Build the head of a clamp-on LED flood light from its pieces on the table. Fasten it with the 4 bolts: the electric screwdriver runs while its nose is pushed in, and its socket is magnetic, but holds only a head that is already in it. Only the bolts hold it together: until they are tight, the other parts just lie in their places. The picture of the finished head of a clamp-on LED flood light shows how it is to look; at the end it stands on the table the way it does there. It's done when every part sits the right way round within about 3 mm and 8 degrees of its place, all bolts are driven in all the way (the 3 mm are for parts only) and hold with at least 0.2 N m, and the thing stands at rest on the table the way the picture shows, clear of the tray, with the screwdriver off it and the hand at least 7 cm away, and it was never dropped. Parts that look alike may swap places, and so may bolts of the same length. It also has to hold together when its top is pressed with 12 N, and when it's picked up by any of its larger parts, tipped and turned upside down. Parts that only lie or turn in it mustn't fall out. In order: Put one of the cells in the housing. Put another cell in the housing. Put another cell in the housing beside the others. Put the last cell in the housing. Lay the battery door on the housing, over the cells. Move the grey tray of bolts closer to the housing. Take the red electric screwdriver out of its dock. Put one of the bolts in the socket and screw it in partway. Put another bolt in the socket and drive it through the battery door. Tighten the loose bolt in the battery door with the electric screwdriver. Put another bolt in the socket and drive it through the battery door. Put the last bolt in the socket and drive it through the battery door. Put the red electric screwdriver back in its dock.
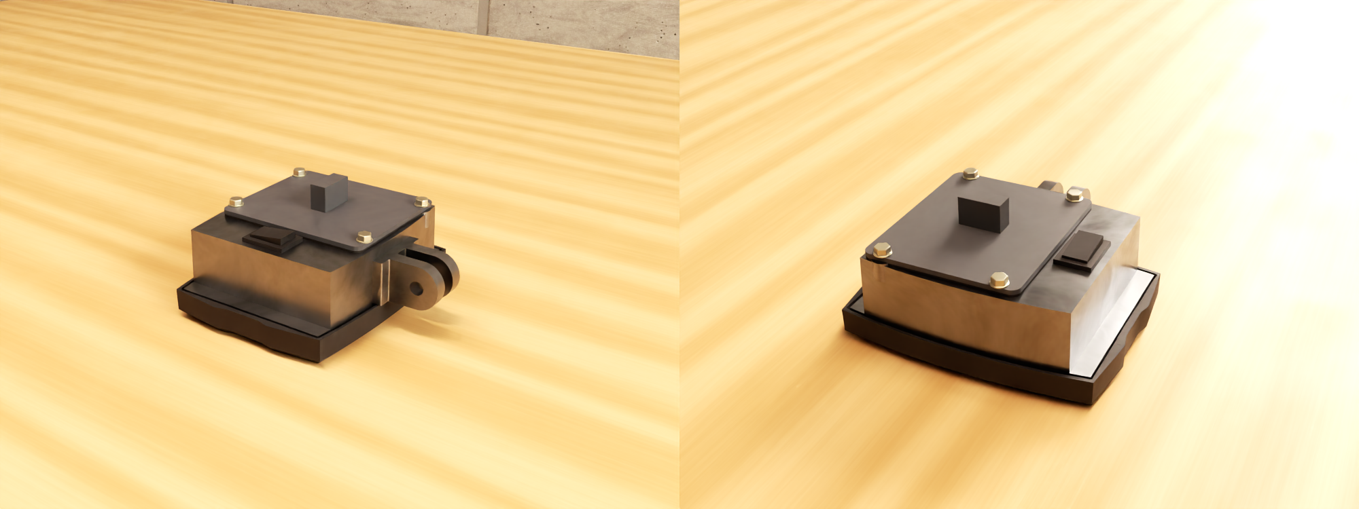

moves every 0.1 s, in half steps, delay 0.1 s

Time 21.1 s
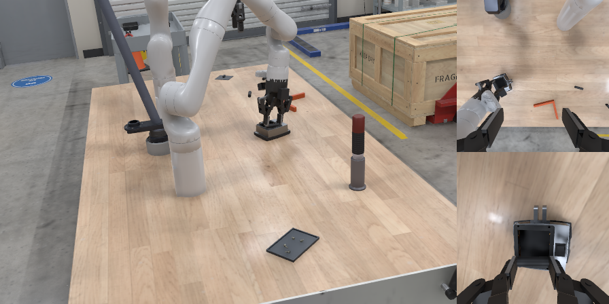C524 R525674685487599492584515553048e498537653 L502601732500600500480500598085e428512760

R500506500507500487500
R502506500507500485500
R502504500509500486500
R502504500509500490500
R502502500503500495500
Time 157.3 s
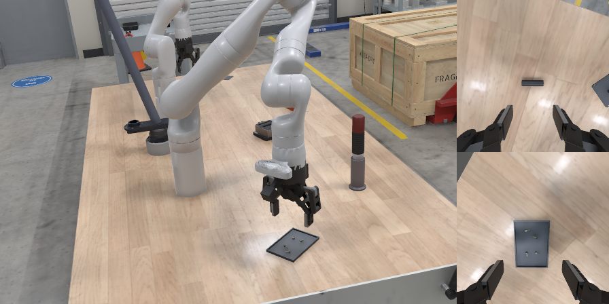C524 R524671518500600500423500563085e537549583 L437670857500600499588500547062e459531810

L493506515
L497500505502500500500
hold
hold
hold
hold
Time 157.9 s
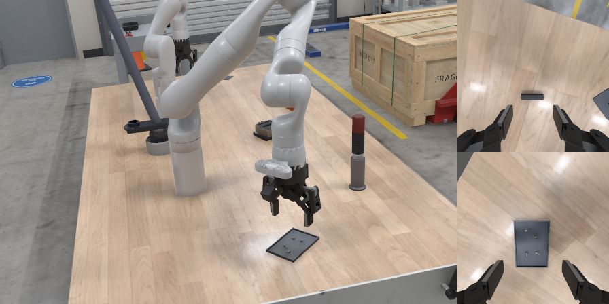C524 R524671518500600500423500563085e537549584 L435671861500600500589499546062e457533814

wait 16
L500502500
L500506500
L500520498
L501536496
L501544496
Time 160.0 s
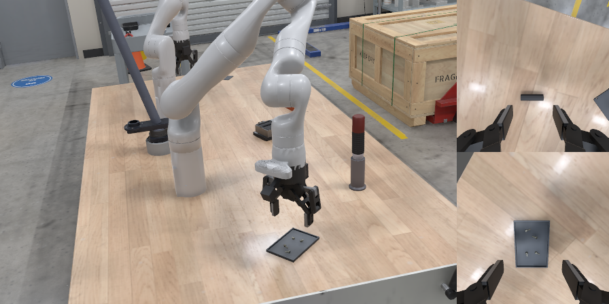C524 R524671518500600500423500563085e537549584 L435674861500600500589500546062e458535816

L500542498
L502534498
L500524500
L500512502
hold
